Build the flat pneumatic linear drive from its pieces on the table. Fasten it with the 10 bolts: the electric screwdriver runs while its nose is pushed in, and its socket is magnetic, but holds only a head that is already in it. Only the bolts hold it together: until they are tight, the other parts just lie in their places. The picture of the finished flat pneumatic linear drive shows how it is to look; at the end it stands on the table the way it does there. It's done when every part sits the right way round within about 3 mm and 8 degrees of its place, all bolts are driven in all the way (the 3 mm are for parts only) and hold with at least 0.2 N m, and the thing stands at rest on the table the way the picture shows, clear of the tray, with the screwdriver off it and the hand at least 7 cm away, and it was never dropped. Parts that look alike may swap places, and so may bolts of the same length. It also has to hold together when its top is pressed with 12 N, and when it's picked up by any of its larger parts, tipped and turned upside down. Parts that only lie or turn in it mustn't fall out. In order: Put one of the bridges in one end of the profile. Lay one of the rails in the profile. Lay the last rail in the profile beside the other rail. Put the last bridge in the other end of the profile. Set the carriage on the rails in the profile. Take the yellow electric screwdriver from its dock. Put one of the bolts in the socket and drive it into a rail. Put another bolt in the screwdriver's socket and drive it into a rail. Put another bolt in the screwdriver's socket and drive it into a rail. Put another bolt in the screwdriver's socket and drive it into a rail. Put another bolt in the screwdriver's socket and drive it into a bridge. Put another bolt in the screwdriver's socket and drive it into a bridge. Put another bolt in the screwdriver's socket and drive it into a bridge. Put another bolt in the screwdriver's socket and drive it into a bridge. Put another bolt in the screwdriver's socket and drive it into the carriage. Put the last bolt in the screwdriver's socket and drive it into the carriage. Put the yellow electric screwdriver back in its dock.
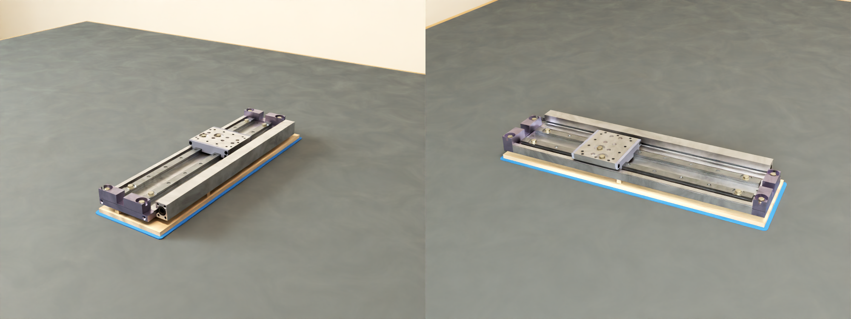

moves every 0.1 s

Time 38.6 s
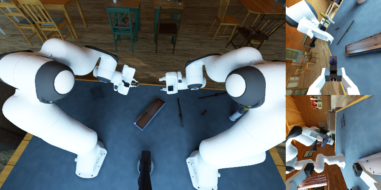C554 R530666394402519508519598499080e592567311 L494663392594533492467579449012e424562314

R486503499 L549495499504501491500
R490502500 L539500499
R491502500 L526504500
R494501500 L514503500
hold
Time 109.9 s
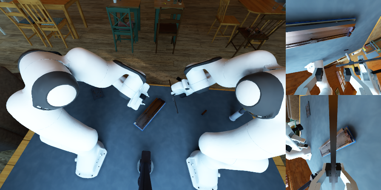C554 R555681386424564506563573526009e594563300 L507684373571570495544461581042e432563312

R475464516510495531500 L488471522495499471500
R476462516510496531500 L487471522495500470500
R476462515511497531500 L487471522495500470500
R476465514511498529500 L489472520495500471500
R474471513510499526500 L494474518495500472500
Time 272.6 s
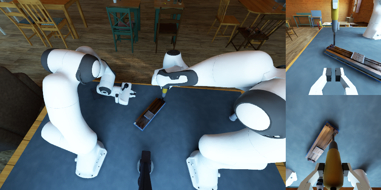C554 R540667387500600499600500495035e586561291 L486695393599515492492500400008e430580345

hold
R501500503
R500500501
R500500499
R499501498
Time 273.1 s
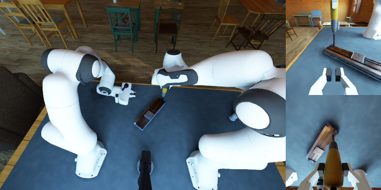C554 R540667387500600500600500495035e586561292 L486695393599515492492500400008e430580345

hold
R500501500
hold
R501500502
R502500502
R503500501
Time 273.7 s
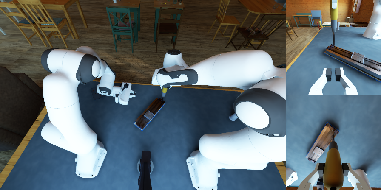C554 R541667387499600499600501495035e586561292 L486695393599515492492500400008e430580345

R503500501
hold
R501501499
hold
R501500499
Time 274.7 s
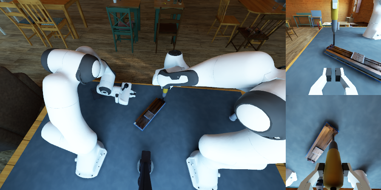C554 R542667387499600500600501495035e586561291 L486695393599515492492500400008e430580345

R499501498
hold
R499500499
R499500499
R498500499
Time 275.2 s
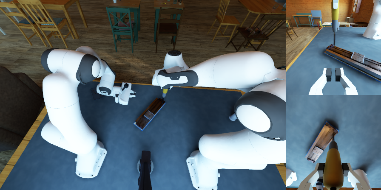C554 R541667386500600500600500495035e586561290 L486695393599515492492500400008e430580345

R498501500
hold
R499500501
R498500500
R498500501
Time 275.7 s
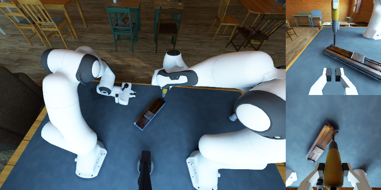C554 R540667386500600500600500495035e586561291 L486695393599515492492500400008e430580345

hold
R500500502
R500500502
R499500502
R499500502
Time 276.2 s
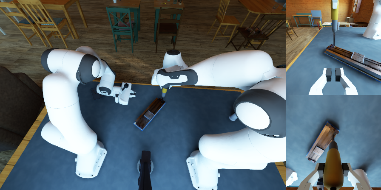C554 R540667387500600499600500495035e586561292 L486695393599515492492500400008e430580345

R500500502
hold
R502501501
hold
hold
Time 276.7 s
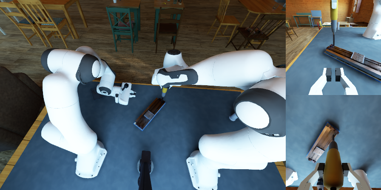C554 R540667388499600499600501495035e586561292 L486695393599515492492500400008e430580345

R501500501
R502500500
R502500500
R502500500
hold
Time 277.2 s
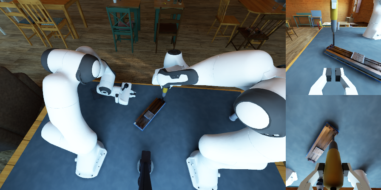C554 R541667388499600499600501495035e586561292 L486695393599515492492500400008e430580345

R501501500
R500500499
R501500499
R501500498
hold
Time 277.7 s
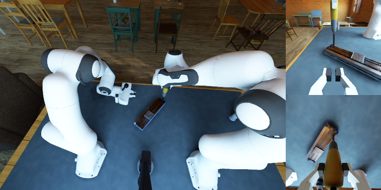C554 R542667387499600500600501495035e586561291 L486695393599515492492500400008e430580345

R501501498
R500500499
R500500498
hold
R500501498
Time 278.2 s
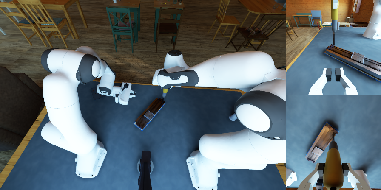C554 R542667387499600500600501495035e586561290 L486695393599515492492500400008e430580345

R499501499
R499500498
R498500499
hold
R499501500
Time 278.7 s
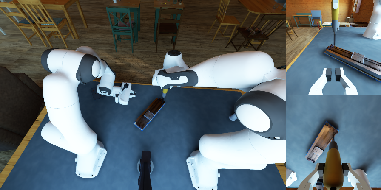C554 R541667386500600500600500495035e586561291 L486695393599515492492500400008e430580345

R499501500
R498500500
hold
R498500501
R499500502
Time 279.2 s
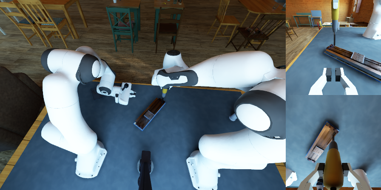C554 R540667386500600499600500495035e586561291 L486695393599515492492500400008e430580345

R500500503
hold
R501500502
R501500502
R502500501
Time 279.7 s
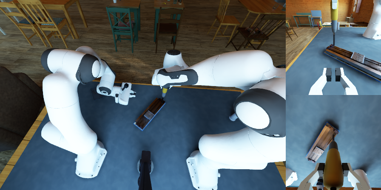C554 R541668387499600499600501495035e586561292 L486695393599515492492500400008e430580345

R500500499
hold
R499500500
R500500500
R500501500
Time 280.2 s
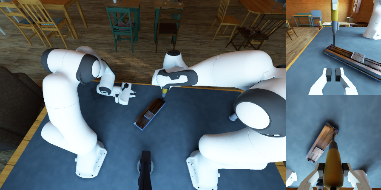C554 R541668387499600499600501495035e586561292 L486695393599515492492500400008e430580345

R500501500
R500501500
R500501500
R500501500
R500501500
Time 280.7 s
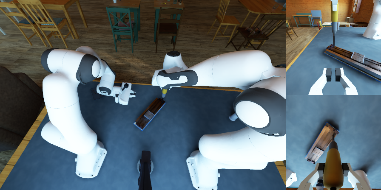C554 R541669387499600499600501495035e586561293 L486695393599515492492500400008e430580345

R500501500
R500501500
R500502500
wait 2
R500501500500500499500
R500500500
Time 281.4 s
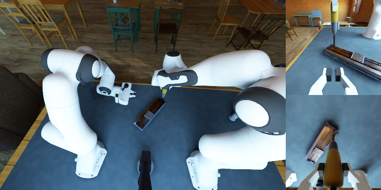C554 R540669387500600499600500495035e586561293 L486695393599515492492500400008e430580345

hold
R501501499499500500500
R500499500500500500500
hold
hold
hold
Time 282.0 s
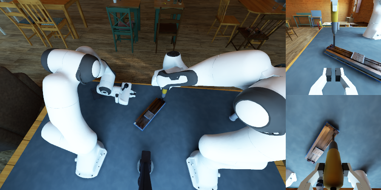C554 R540669387500600499600500495035e586561293 L486695393599515492492500400008e430580345

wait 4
L499500500
R500500500 L491499500
R500501500 L480498501
R501502500 L471498505505500503500
R501503500 L467501507511502507500
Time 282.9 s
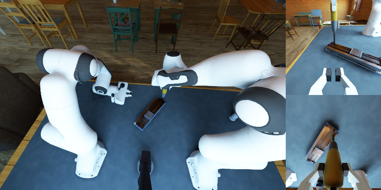C554 R541670387500600499600500495035e586561293 L477695394598518492491505401008e427579344

L467504507517504511500
R500504500 L468507507522506514500
L469508507525509516500
L468508508525511517500
R500503499 L468509508524512518500
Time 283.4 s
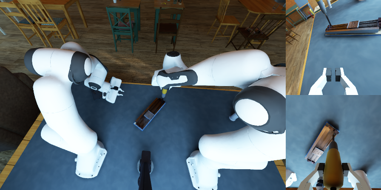C554 R540670387500600499600500495035e586562294 L461698397590544492474537411008e424574339

L468510508524513518500
L469510509523514518500
L469511509521516518500
L470510508520518518500
L468510508519518518500
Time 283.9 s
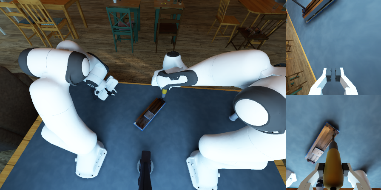C554 R540670387500600499600500495035e586562294 L442704401566575494434554447008e424571335

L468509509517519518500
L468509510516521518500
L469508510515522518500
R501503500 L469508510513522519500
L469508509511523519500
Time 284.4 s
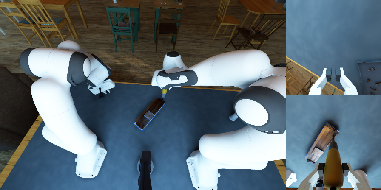C554 R541670387500600499600500495035e586562294 L425708406536593497407536493008e425572335

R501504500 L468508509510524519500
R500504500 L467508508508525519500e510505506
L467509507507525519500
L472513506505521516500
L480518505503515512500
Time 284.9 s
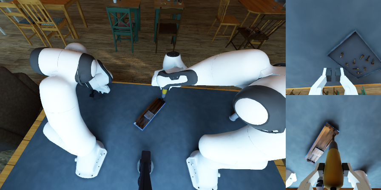C554 R540670387500600499600500495035e587562295 L409713410507600499406507534008e429575339

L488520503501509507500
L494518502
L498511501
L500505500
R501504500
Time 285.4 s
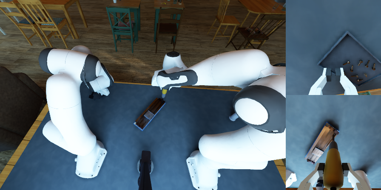C554 R540671387500600499600500495035e587562295 L406720411501600500409501541008e430580345

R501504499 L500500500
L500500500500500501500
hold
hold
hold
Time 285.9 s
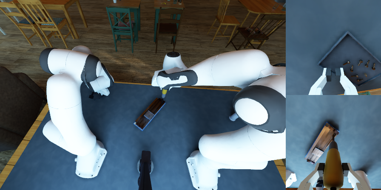C554 R541671387499600499600500495035e587562295 L406720411500600500409500541008e431580345

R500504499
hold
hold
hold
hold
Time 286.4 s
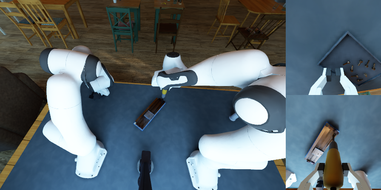C554 R540671387500600499600500495035e587562295 L406720411500600500409500541008e431580345

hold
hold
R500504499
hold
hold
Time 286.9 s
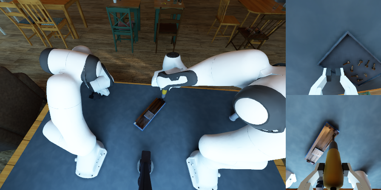C554 R540671387500600499600500495035e587562295 L406720411500600500409500541008e431580345

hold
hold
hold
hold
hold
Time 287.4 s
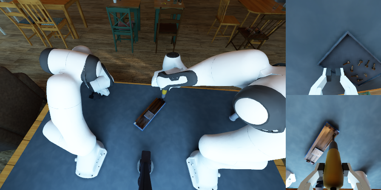C554 R540671387500600499600500495035e587562295 L406720411500600500409500541008e431580345

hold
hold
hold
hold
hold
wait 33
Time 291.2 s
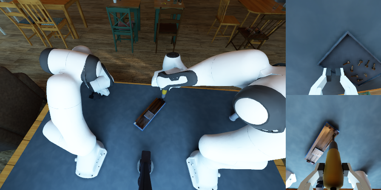C554 R540671387500600499600500495035e587562295 L406720411500600500409500541008e431580345

hold
hold
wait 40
R500502500 L499500500500502500500
R500498500 L498499501500509500500
R501494499 L496499502500516500500
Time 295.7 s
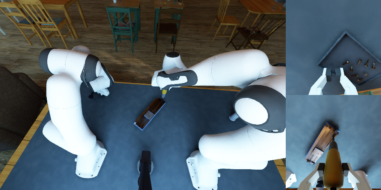C554 R540671387500600499600500495035e587562295 L405720411500600500411500546008e430580345

R500491499 L495499503500522500500
R499482499 L494499503500526499500
R497474500 L494499504501527499500
R492470501 L495499503501527500500
R480471503 L495499502500527500500
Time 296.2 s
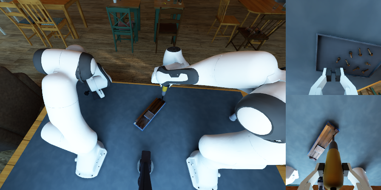C554 R539661387500600499600500495035e585561288 L402720412500600500443500582008e424579346

R469474504 L494499502500524500500
R460478504 L495502501500518500500
R457481504 L498503500500511500500e499502503
R456482504
R457481505
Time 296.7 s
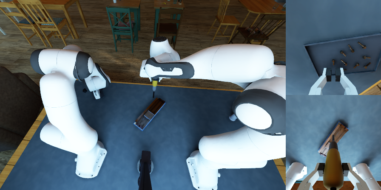C554 R519649389500600499600500495035e584562295 L400720413500600500469500595008e422580346

R458480506 L499500500500500500500
R459479506
R459480506
R461485505
R466492504
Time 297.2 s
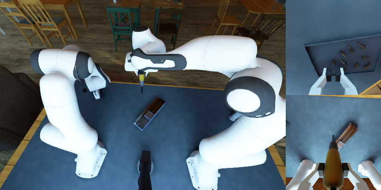C554 R499640391500600499600500495035e582567310 L400720413500600500469500595008e422580346

R471497503
R477499503
R484500502
R492499501
hold
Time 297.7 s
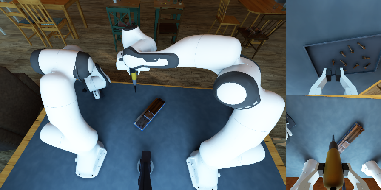C554 R486639393500600499600500495035e578572317 L400720413500600500469500595008e422580346

hold
hold
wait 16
L500502500
L500505500
L500506500
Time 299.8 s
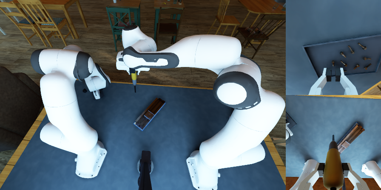C554 R486639393500600499600500495035e578572317 L400721413500600500469500595008e422580347

L500505500
L500503500
L501503500
L501502501
L500503501
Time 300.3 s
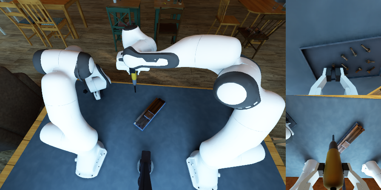C554 R486639393500600499600500495035e578572317 L400723413500600500469500595008e422581348

L500502501
L500502499
L500501499
hold
L500501500500500500492
